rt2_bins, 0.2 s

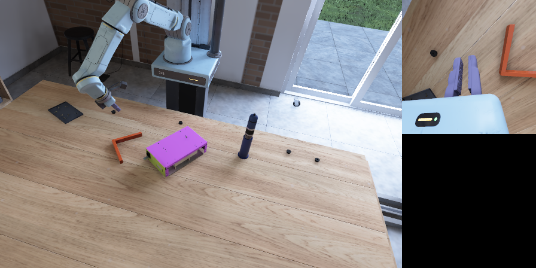R 550 -111 115, -39 28 -88, 58 82 0, 11. Base. Camera 1325 427 825, -71 -14 -69, -26 96 7

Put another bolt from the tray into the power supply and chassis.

0 125 91 126 117 111 166 216 128 128 128
